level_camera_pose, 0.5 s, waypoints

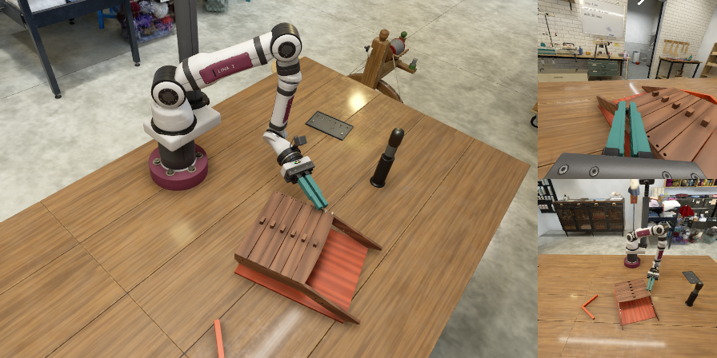R 196 736 629, 49 18 -85, -87 0 -50, 6. Camera 829, 6 72 69, 100 -8 0
R549684407549518415413500450006

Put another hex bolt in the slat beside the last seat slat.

R549685407549518415413500450000
